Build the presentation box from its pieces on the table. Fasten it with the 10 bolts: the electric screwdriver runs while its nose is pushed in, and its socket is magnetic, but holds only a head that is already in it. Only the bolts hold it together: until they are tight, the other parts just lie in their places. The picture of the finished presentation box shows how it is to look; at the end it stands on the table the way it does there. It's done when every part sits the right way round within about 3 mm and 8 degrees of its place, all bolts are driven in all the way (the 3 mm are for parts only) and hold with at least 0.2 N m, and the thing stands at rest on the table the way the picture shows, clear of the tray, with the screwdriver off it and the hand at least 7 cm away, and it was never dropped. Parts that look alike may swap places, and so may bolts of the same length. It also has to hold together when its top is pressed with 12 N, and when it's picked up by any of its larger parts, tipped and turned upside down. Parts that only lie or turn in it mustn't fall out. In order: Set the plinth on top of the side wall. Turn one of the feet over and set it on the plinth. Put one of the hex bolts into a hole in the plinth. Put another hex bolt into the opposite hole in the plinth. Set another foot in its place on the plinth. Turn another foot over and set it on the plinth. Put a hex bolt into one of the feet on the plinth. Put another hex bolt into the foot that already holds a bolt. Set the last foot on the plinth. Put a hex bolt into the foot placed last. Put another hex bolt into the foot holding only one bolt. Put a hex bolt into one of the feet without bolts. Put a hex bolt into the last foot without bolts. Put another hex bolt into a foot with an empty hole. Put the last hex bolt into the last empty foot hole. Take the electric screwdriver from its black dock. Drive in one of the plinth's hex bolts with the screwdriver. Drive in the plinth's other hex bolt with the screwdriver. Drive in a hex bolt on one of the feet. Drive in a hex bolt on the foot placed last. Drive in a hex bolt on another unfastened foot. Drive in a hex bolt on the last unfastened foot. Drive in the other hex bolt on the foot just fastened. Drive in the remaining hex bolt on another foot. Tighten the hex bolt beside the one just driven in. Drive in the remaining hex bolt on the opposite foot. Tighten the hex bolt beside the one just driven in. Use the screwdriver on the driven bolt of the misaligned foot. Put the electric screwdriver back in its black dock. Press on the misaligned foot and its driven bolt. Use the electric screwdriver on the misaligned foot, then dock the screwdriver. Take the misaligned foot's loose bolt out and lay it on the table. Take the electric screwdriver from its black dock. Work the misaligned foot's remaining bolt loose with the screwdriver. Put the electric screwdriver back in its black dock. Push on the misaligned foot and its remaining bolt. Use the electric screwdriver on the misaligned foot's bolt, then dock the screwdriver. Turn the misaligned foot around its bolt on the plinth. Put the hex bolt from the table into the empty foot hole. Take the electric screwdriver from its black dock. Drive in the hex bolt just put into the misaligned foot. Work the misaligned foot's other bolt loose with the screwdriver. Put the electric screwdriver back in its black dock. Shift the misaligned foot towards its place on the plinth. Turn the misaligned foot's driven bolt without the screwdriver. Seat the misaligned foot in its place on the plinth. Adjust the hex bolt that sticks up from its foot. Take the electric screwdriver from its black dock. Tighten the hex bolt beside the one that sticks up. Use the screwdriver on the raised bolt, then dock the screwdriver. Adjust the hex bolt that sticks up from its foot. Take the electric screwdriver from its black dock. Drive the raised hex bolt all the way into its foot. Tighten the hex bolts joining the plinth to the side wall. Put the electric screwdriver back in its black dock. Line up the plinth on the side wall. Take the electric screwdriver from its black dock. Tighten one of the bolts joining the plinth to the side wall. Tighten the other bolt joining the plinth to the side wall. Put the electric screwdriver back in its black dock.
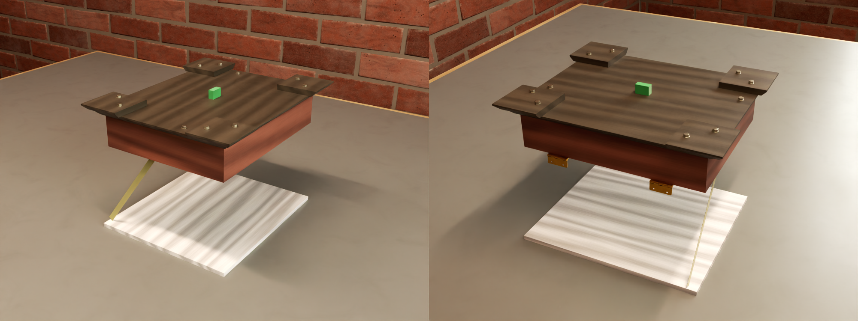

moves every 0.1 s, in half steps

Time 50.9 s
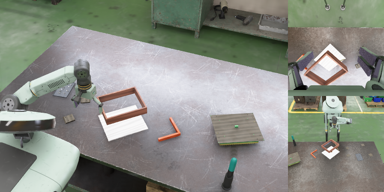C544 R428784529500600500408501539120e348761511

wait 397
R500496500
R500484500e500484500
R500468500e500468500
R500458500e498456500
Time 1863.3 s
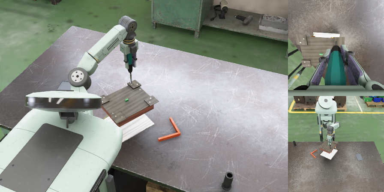C544 R476772600500600499577501564027e420747539

R516498489
R515498491
R511498492
hold
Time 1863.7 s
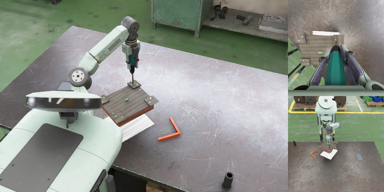C544 R479772598500600499577501564027e421746539

R504498497
hold
hold
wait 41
R498500500
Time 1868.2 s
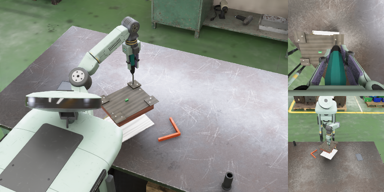C544 R479772598500600499577501564027e421746539

R498502500
R498506500
R498508500
R498506500
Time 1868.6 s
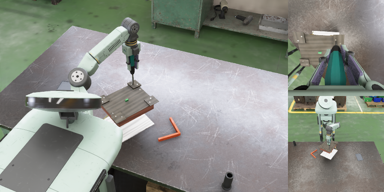C544 R479773598500600499577501563027e420747539

R500504500
R500502500
R500504500
hold
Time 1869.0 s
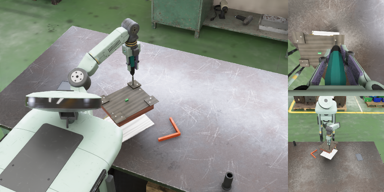C544 R479775599500600499577501564027e420747539

hold
R500498500
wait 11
R498498500
hold
hold
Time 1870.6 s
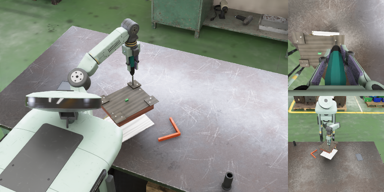C544 R478775599500600499577501564027e420748539

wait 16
R498498500
hold
hold
hold
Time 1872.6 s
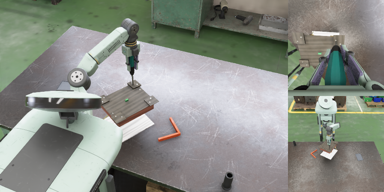C544 R478775599500600499577501564027e420748539

hold
hold
hold
hold
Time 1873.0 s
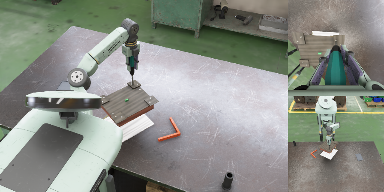C544 R478775599500600499577501564027e420748539

hold
hold
hold
hold
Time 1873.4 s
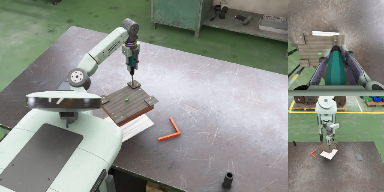C544 R478775599500600499577501564027e420748539

hold
hold
hold
hold
hold
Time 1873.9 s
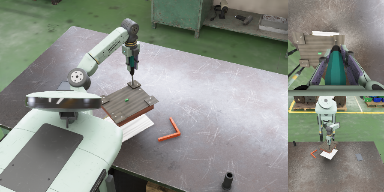C544 R478775599500600499577501564027e420748539

hold
hold
hold
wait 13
R498498500
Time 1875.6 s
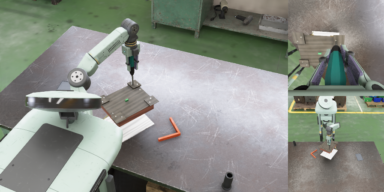C544 R478775599500600499577501564027e420748539

hold
hold
hold
R500498500
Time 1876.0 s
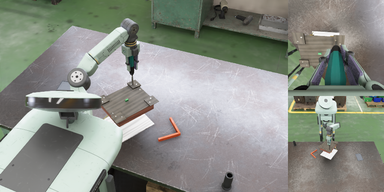C544 R478775599500600499577501564027e420748539

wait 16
R498498500
hold
hold
hold
hold
hold
hold
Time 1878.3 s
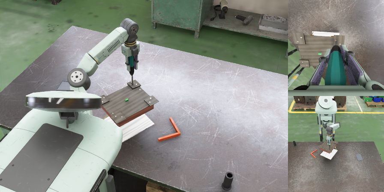C544 R478775599500600499577501564027e419748539

hold
hold
hold
hold
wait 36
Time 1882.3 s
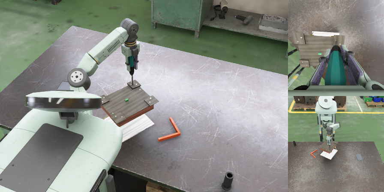C544 R478775599500600499577501564027e420748539

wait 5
R502498500
R502498498
R504494497
R502490498
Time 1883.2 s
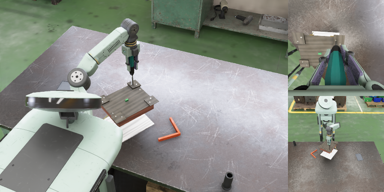C544 R478775599500600499577501564027e420748539

R502486498500498500500
R502486500500492500500
R506486501500474498500
R511488502500450498500
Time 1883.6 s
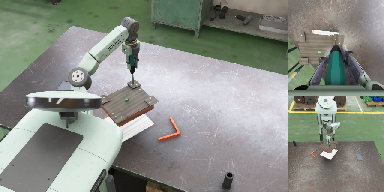C544 R479772599500600499572501570027e421746539

R517492503500424500500
R525494506500400500500
R528496507502394500500
R526496508502394500500
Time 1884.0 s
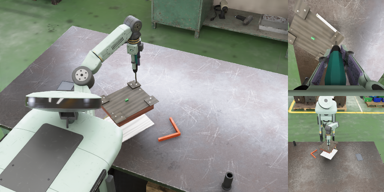C544 R483771600501600499517501599027e426744538

R517496505500410502500
R511496502500434500500
R504498501500464500500e507504503
hold
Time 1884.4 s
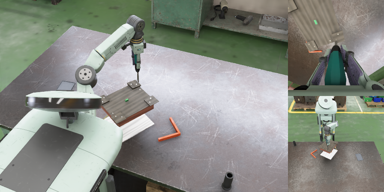C544 R486771601501600500468500595027e429742538

R500500500500496500500
hold
hold
hold
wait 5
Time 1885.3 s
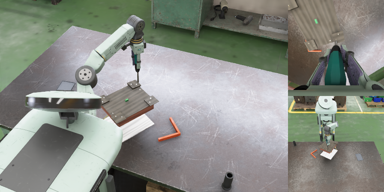C544 R486771601501600500467500594027e429743538

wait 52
R498500498
R496502499
R492504499
R491506497498500498500
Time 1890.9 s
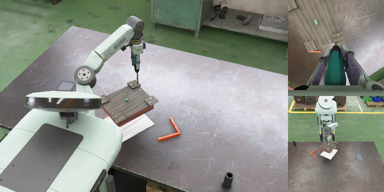C544 R485772600501600500467500594027e428743538

R491506497
R493504497
R498504498
hold
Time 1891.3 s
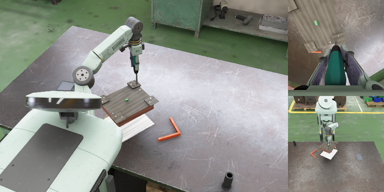C544 R484774600501600499467501594027e426744538

R500502500
hold
hold
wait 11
R498500498
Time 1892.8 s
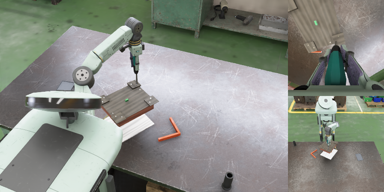C544 R484774600501600499467501594027e425744538

hold
R498502500
R500502500
hold
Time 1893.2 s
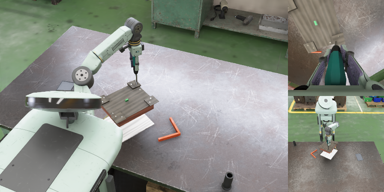C544 R483774600501600499467501594027e425744538

hold
hold
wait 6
R500500500500514500500
R502502500500532500500
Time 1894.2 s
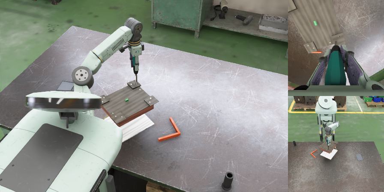C544 R483774600501600499470501595027e425744538

R500502500500542500500
R500502498498546500500
R498500498498544500500
R500500500500544500500
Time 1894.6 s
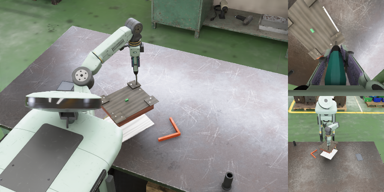C544 R483775600501600499500501600027e425745539

R500498500500544500500
R500498500500544500500
R500498500500544500500
R500498500500544500500
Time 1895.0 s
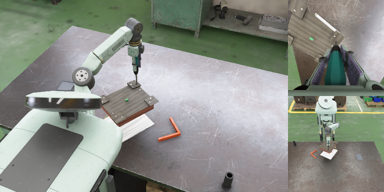C544 R483775600501600498528501596027e425747540

R500498500500544500500
R500498500500544500500
R500498500500544500500
R500498500500544500500
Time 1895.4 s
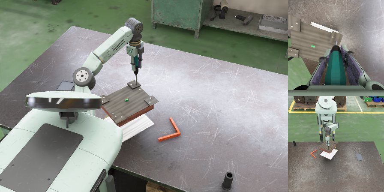C544 R484775600500600498560501580027e426747540

R500498500500530500500
hold
hold
hold
hold
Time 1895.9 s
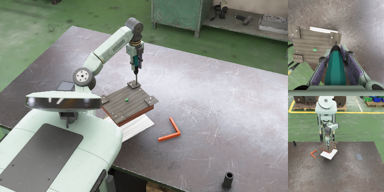C544 R484775600500600498570501571027e426748540

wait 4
R500498498
R500500498
hold
hold
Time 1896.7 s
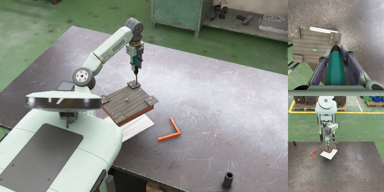C544 R484775600500600499570501571027e425748540

hold
hold
hold
hold
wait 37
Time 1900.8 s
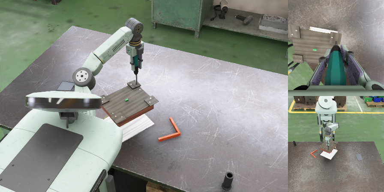C544 R484775600500600499570501571027e425748540

R500500500
R500502500
R500504500
R500506500
R500508500
R500508500
R500508500
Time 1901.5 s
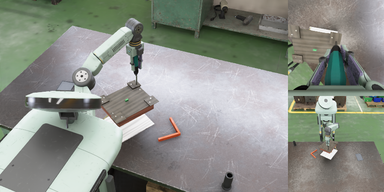C544 R484775600500600499570501571027e425748540

hold
hold
hold
R500508500
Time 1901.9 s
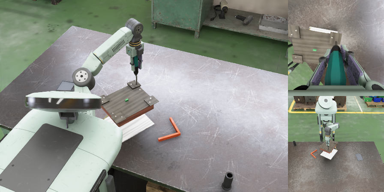C544 R484775600500600499570501571027e425748540

hold
hold
hold
hold
